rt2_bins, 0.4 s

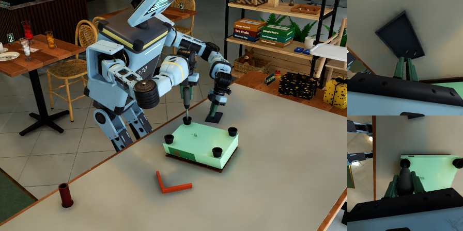R 389 -109 242, 0 0 -100, 98 17 0, 32. L 442 105 41, -21 -27 -94, 80 -60 0, 8. Base. Camera 1046 -1545 1060, -39 77 -51, 90 44 -4

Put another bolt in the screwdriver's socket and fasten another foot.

0 128 128 128 128 128 128 255 128 128 128 128 128 128 234 128 128 128
